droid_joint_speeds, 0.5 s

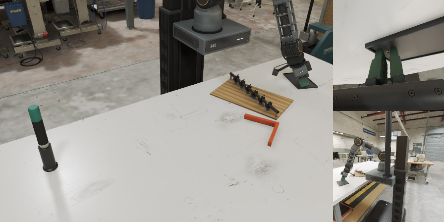R joints -17 55 101 84 17 -118, 543 199 23, 28 38 -88, -81 59 0, 9. Torso joints 525. Base. Camera 1317 -970 732, -71 41 -57, 50 86 -1

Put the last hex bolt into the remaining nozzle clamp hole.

[0.00, -0.05, 0.03, -0.06, 0.00, 0.07, 1.00, 0.000, 0.000, 0.000, 0.000]
